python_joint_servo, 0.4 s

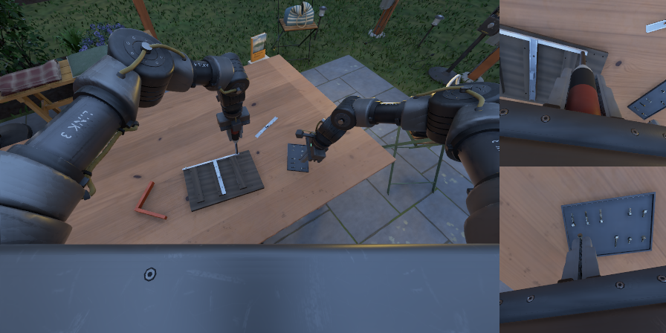R joints 77 30 -117 78 -44 3 -129, 553 -230 61, 4 23 -97, 100 -3 3, 2. L joints 89 -5 -127 56 -58 20 -3, 606 58 150, -1 0 -100, 35 -94 0, 32. Torso joints 836. Base. Head 0 60. Camera 116 0 755, 50 0 -87, 0 -100 0
right.servo_j([1.349, 0.526, -2.038, 1.367, -0.761, 0.048, -2.257])
right.gripper.move(0.002)
left.servo_j([1.556, -0.092, -2.213, 0.970, -1.013, 0.342, -0.054])
left.gripper.move(0.032)
torso.move(0.836)
base.move(0.000, 0.000, 0.000)
head.move(-0.001, 1.048)

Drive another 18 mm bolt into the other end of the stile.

right.servo_j([1.202, 0.801, -1.925, 1.639, -0.384, 0.147, -2.311])
right.gripper.move(0.000)
left.servo_j([1.556, -0.093, -2.214, 0.968, -1.011, 0.340, -0.056])
left.gripper.move(0.010)
torso.move(0.832)
head.move(0.001, 1.046)
